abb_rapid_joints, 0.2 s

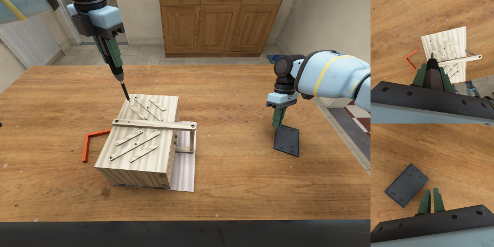R joints 112 33 -110 52 108 -98 -13, 546 -356 108, -45 -4 -89, -45 87 19, 9. L joints 129 29 -87 74 -80 103 16, 578 196 351, 0 0 -100, -51 -86 0, 29. Torso joints 431. Base. Camera 176 0 574, 62 0 -78, -1 -100 0
T_ROB_R: MoveAbsJ [111.6,32.9,-110.1,52.0,107.6,-98.2,-12.9], vmax, fine, tool0;
T_ROB_R: g_MoveTo 8.5;
T_ROB_L: MoveAbsJ [128.9,29.5,-87.3,74.1,-80.1,103.1,15.6], vmax, fine, tool0;
T_ROB_L: g_MoveTo 29.4;
Set_torso [430.7];
Set_base [0.0,0.0,0.0];

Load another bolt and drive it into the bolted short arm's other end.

T_ROB_R: MoveAbsJ [111.7,36.7,-109.5,55.6,103.4,-92.7,-20.6], vmax, fine, tool0;
T_ROB_R: g_MoveTo 9.3;
T_ROB_L: MoveAbsJ [128.6,29.5,-87.2,74.4,-80.2,102.9,15.8], vmax, fine, tool0;
T_ROB_L: g_MoveTo 0.2;
Set_base [0.1,0.0,0.0];
